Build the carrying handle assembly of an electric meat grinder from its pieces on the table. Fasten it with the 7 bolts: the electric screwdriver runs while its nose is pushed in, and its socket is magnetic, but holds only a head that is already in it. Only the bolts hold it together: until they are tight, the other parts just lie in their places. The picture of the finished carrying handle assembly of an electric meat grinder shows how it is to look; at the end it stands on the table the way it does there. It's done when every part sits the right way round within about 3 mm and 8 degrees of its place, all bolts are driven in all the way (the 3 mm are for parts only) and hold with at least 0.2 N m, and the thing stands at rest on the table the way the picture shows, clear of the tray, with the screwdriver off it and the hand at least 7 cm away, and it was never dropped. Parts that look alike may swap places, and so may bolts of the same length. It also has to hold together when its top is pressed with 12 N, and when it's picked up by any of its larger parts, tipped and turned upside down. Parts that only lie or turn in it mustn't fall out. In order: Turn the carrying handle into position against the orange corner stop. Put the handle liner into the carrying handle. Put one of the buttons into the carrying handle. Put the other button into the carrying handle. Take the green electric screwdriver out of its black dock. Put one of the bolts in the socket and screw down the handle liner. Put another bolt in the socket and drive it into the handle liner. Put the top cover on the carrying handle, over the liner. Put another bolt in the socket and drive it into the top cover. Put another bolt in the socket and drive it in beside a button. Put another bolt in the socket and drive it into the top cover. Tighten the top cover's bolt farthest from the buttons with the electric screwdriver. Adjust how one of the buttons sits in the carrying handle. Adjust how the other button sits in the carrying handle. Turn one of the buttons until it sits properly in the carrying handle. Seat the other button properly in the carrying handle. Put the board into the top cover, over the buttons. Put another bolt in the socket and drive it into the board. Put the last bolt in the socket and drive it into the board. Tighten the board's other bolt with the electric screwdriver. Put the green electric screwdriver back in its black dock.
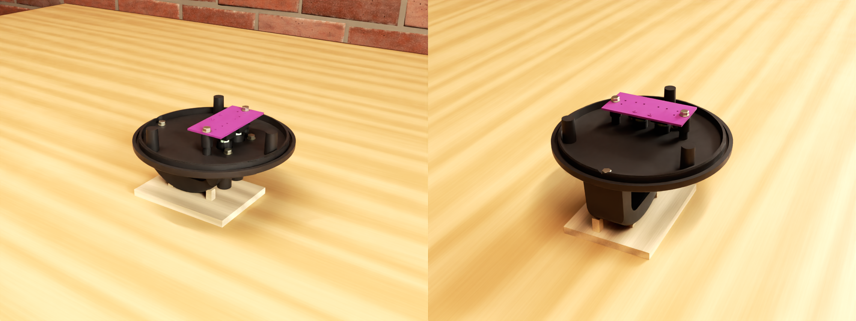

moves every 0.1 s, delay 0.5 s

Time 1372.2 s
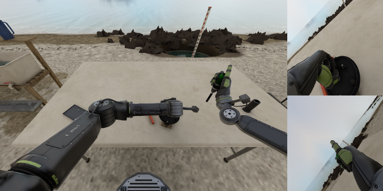C545 R585572363445480581583479551000t568594580i522547583m506536571r488535571l472543574e629575251 L539633347501600507494507400001t518466607i519445609m506456565r490458558l478459552e460580307 E500545

hold
L499499499
Le502496501
hold
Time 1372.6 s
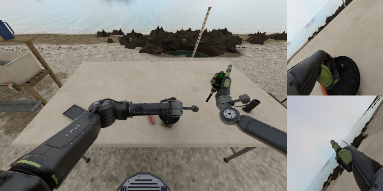C545 R585572363445480581583479551000t568594580i522547583m506536571r488535571l472543574e629575251 L538633347501600507494507400001t518466607i519445609m506456565r490458558l478459552e460580307 E500545

hold
hold
hold
hold
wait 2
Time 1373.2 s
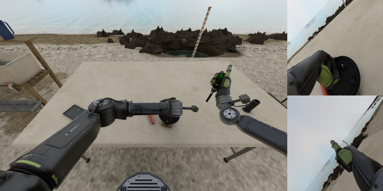C545 R585572363445480581583479551000t568594580i522547583m506536571r488535571l472543574e629575251 L538633347501600507494507400001t518466607i519445609m506456565r490458558l478459552e460579308 E500545

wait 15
Lt501496498
hold
hold
hold
hold
hold
hold
hold
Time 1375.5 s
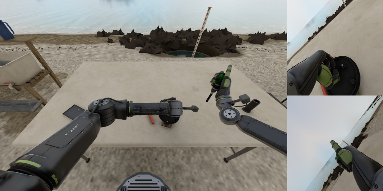C545 R585572363445480581583479551000t568594580i522547583m506536571r488535571l472543574e629575251 L538633347501600507494507400001t518466607i519445609m506456565r490458558l478459552e460579308 E500545

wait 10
Li501505496
hold
hold
Li501505497
hold
hold
L498498499
hold
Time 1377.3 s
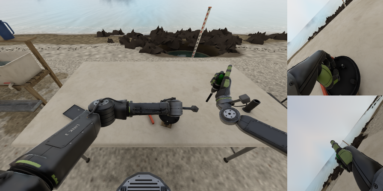C545 R585572363445480581583479551000t568594580i522547583m506536571r488535571l472543574e629575251 L538633347501600507494507400001t518466607i519444608m506456565r490458558l478459552e460579308 E500545

Lt500496498
L498498499
hold
L497498499
L498499499
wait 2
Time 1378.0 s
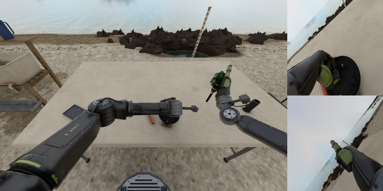C545 R585572363445480581583479551000t568594580i522547583m506536571r488535571l472543574e629575251 L538633347501600507494507400001t518466607i519445608m506456565r490458558l478459552e460579308 E500545

hold
L499498499
hold
hold
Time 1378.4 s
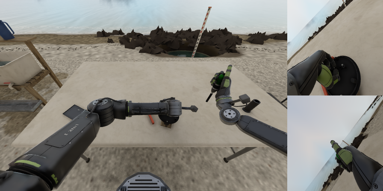C545 R585572363445480581583479551000t568594580i522547583m506536571r488535571l472543574e629575251 L537633348501600507494507400001t518466607i519444608m506456565r490458558l478459552e459579308 E500545

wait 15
Lt499496498
hold
hold
hold
Lt500496498
hold
hold
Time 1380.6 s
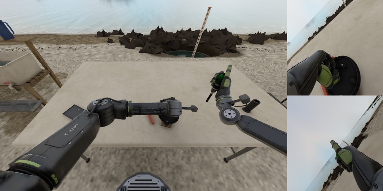C545 R585572363445480581583479551000t568594580i522547583m506536571r488535571l472543574e629575251 L538633348501600507494507400001t518466607i519444608m506456565r490458558l478459552e459579308 E500545

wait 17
L500498499
L501498499
L501498499
hold
hold
hold
hold
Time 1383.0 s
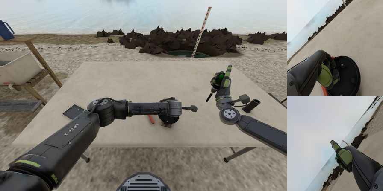C545 R585572363445480581583479551000t568594580i522547583m506536571r488535571l472543574e629575251 L538633348501600507494507400001t518466607i519444608m506456565r490458558l478459552e459579308 E500545

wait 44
L499499499500499500500
L499499499500498500500
L500499499500497500500
L500498499500496500500t501496498
L499498499500496500500
L499499499500497500500
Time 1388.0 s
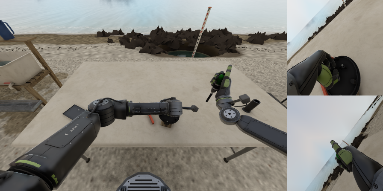C545 R585572363445480581583479551000t568594580i522547583m506536571r488535571l472543574e629575251 L538633348501600507494507400001t518466607i519444608m506456565r490458558l478459552e460579308 E500545

L499499499501497500500
L499498499501497500500i501504498
L499498499500497500500
L499498499500497500500
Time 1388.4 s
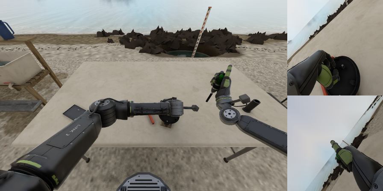C545 R585572363445480581583479551000t568594580i522547583m506536571r488535571l472543574e629575251 L538633348500600507499507400001t518466607i519445608m506456565r490458558l478459552e462580307 E500545

L499498498500498499500
L499498498500499499500
hold
hold
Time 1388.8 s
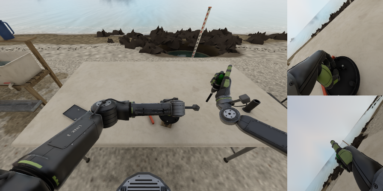C545 R585572363445480581583479551000t568594580i522547583m506536571r488535571l472543574e629575251 L538633348500600507504507400001t518466607i519445608m506456565r490458558l478459552e463580307 E500545

hold
hold
hold
hold
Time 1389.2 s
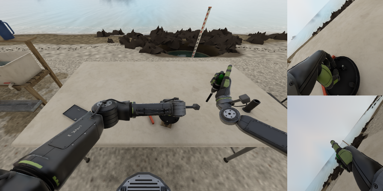C545 R585572363445480581583479551000t568594580i522547583m506536571r488535571l472543574e628575251 L538633347500600507506507400001t518466607i519445608m506456565r490458558l478459552e463580307 E500545

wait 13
L498499500
hold
hold
L498498499
hold
L498498499
hold
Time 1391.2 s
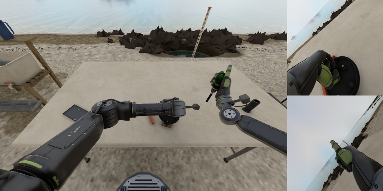C545 R585572363445480581583479551000t568594580i522547583m506536571r488535571l472543574e629575251 L538633348500600507506507400001t518466607i519445608m506456565r490458558l478459552e463580307 E500545

hold
hold
hold
hold
hold
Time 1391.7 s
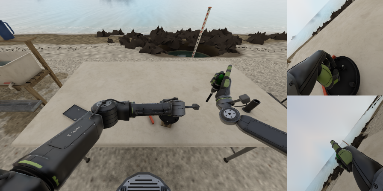C545 R585572363445480581583479551000t568594580i522547583m506536571r488535571l472543574e629575251 L538633348500600507506507400001t518466607i519445608m506456565r490458558l478459552e463580307 E500545

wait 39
L500499499
hold
L501498499
L500498498
hold
hold
hold
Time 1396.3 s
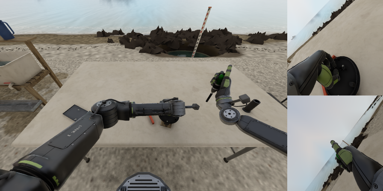C545 R585572363445480581583479551000t568594580i522547583m506536571r488535571l472543574e629575251 L538633348500600507506507400001t518466607i519445608m506456565r490458558l478459552e463580307 E500545

hold
hold
hold
hold
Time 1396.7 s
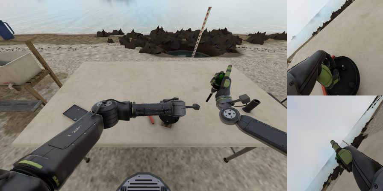C545 R585572363445480581583479551000t568594580i522547583m506536571r488535571l472543574e629575251 L538633347500600507506507400001t518466607i519445608m506456565r490458558l478459552e463580306 E500545

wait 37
L500498499500499500500
L500498499500497500500
L499499499500496500500
L499499499500497500500
L499498499500497500500
L499498499500497500500
L499498499501497500500
L499499499501496500500
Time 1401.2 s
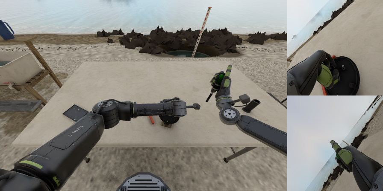C545 R585572363445480581583479551000t568594580i522547583m506536571r488535571l472543574e629575251 L538633348500600507510507401001t518466607i519445608m506456565r490458558l478459552e464580306 E500545

L499499499500496500500
L499499499500497500500
hold
hold
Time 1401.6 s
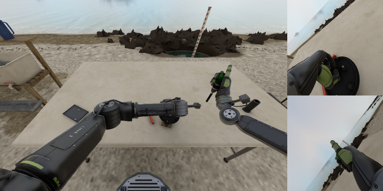C545 R585572363445480581583479551000t568594580i522547583m506536571r488535571l472543574e629575251 L538633348499600507514507401001t518466607i519445608m506456565r490458558l478459552e466580306 E500545

hold
hold
hold
hold
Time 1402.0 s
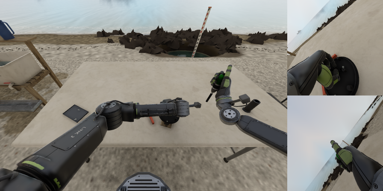C545 R585572363445480581583479551000t568594580i522547583m506536571r488535571l472543574e629575251 L538633348499600507518507402001t518466607i519445608m506456565r490458558l478459552e467581305 E500545

hold
hold
hold
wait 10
L499498499
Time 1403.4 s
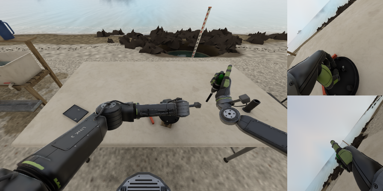C545 R585572363445480581583479551000t568594580i522547583m506536571r488535571l472543574e628575251 L538633348499600507518507402001t518466607i519445608m506456565r490458558l478459552e467581305 E500545

hold
L498498499
hold
L497498499
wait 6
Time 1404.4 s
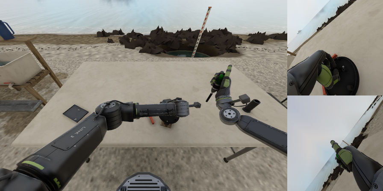C545 R585572363445480581583479551000t568594580i522547583m506536571r488535571l472543574e628575251 L538633348499600507518507402001t518466607i519445608m506456565r490458558l478459552e466581305 E500545

hold
hold
hold
hold
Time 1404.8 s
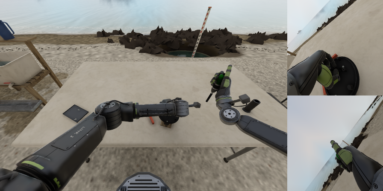C545 R585572363445480581583479551000t568594580i522547583m506536571r488535571l472543574e628575251 L538633348499600507518507402001t518466607i519445609m506456565r490458558l478459552e466581305 E500545

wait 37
L500499499
L501498499
hold
hold
hold
hold
hold
hold
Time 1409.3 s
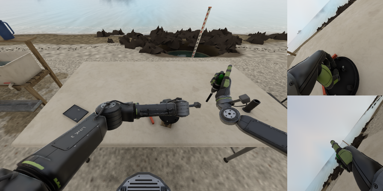C545 R585572363445480581583479551000t568594580i522547583m506536571r488535571l472543574e629575251 L538633348499600507518507402001t518466607i519445608m506456565r490458558l478459552e467581305 E500545

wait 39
L499499499
L499500499
hold
L499500498
L499501498
hold
L499501498
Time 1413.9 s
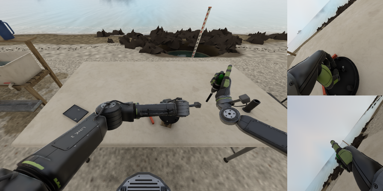C545 R585572363445480581583479551000t568594580i522547583m506536571r488535571l472543574e628575251 L538633348499600507518507402001t518466607i519445608m506456565r490458558l478459552e467581305 E500545

hold
L499500499
hold
hold
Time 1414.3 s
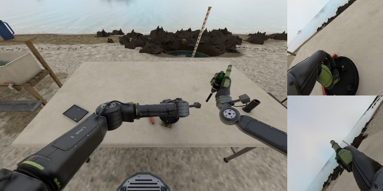C545 R585572363445480581583479551000t568594580i522547583m506536571r488535571l472543574e629575251 L538633348499600507518507402001t518466606i519444608m506456565r490458558l478459552e467581305 E500545

Lt500497499i500504498
Lt500499499i500501499
Lt500501500i500499500
Lt500504501i500497500
Lt500506502i500495500
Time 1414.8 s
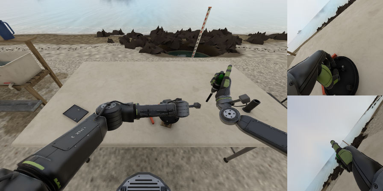C545 R585572363445480581583479551000t568594580i522547583m506536571r488535571l472543574e629575251 L538634348499600507518507402001t518466606i519444608m506456565r490458558l478459552e467581305 E500545

Lt500503500i499492500m500501504r500500503l500501502
Lt500500499m500500506r500500504l501503503
Li500498500m500501507r500501503l501503504
Lm500500505r500500502l501502503
Li500501499m500500503r500500502
Lm500500502r500500502l500500502
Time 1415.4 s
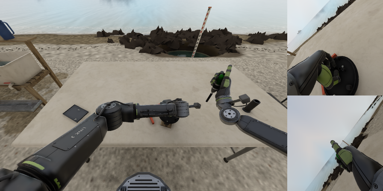C545 R585572363445480581583479551000t568594580i522547583m506536571r488535571l472543574e628575251 L538634347499600507518507402008t518471607i518439608m506456566r490458558l478459552e467581305 E500545

Lr500500502
Lr500500502
Ll500499501
Lr500501501
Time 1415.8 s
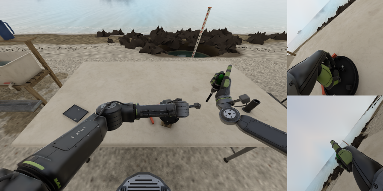C545 R585572363445480581583479551000t568594580i522547583m506536571r488535571l472543574e628575251 L538634347499600507518507402008t518469606i518437608m506457573r490459563l479462557e467581305 E500545

Lr500501501l500499501
hold
Lr500500501l500500501
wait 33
L499499500
L499499501
L499498502
hold
L499498501
L499498501
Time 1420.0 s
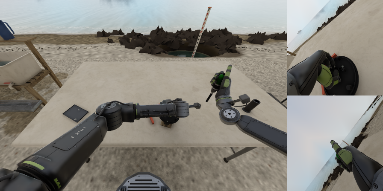C545 R585572363445480581583479551000t568594580i522547583m506536571r488535571l472543574e628575251 L538634348499600507518507402007t518469606i518437607m507457574r490460566l479461560e467581305 E500545

L498498501
hold
Lt499500500
hold
